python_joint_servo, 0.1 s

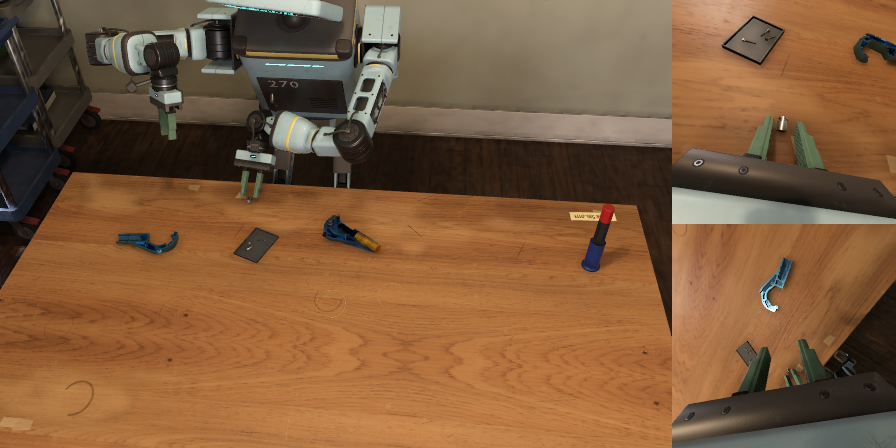R joints 138 66 -84 124 -88 94 -74, 466 -300 1032, 34 0 -94, -70 -67 -25, 40. L joints 100 -5 -104 107 24 -99 106, 415 -115 785, 71 -10 -70, -14 -99 0, 30. Torso joints 359. Base. Camera 1944 378 2157, -72 -11 -69, -12 99 -3
right.servo_j([2.414, 1.147, -1.463, 2.158, -1.541, 1.644, -1.295])
right.gripper.move(0.040)
left.servo_j([1.739, -0.090, -1.810, 1.873, 0.412, -1.736, 1.850])
left.gripper.move(0.030)
torso.move(0.359)
base.move(0.000, 0.000, 0.000)

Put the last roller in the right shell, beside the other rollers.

left.servo_j([1.736, -0.088, -1.813, 1.871, 0.408, -1.734, 1.851])
